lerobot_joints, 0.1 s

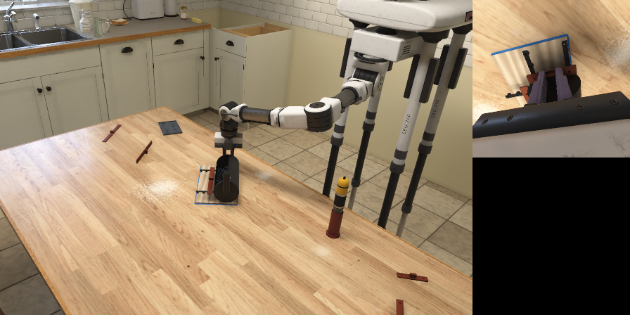R joints -13 84 101 91 96 79 53, 694 -294 61, -1 -1 -100, -74 67 0, 17. Torso joints 677. Base. Camera 1633 766 891, -59 -64 -50, -75 66 4
{"j1.pos": -13.1, "j2.pos": 84.0, "j3.pos": 100.7, "j4.pos": 91.2, "j5.pos": 95.6, "j6.pos": 79.3, "j7.pos": 53.3, "grip.pos": 15, "t1.pos": 677.5, "forward.pos": 0.0, "left.pos": 0.0, "turn_left.pos": 0.0}

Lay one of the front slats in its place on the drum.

{"j1.pos": -12.9, "j2.pos": 83.9, "j3.pos": 100.9, "j4.pos": 90.9, "j5.pos": 95.8, "j6.pos": 79.1, "j7.pos": 53.4, "grip.pos": 9, "t1.pos": 677.5, "forward.pos": 0.0, "left.pos": 0.0, "turn_left.pos": 0.0}
